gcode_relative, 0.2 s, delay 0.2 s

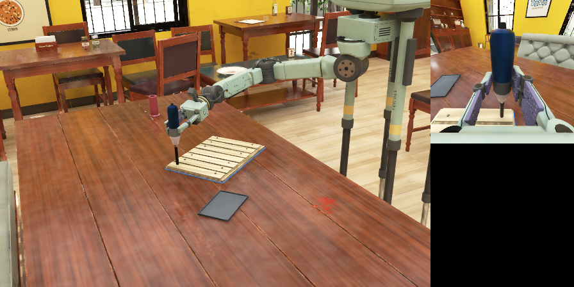R 965 12 154, 81 56 -18, 57 -82 1, 37. Base. Camera 1398 1373 690, -36 -85 -39, -91 41 -5

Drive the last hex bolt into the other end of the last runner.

G91 G1 X0.0 Y0.0 Z0.0 A0.0 B0.0 C0.0 S19.8
